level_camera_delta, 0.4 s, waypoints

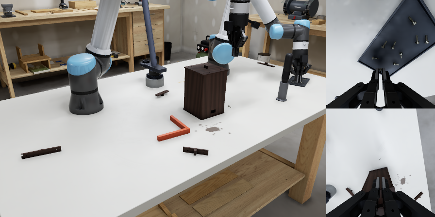R 298 285 1195, 0 100 0, 30 -1 -95, 4. L 723 504 1492, 0 97 -26, 100 1 7, 6. Camera 544, 0 42 91, 100 0 0

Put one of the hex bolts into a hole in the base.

R500500500500500500503 L483498477500500500501
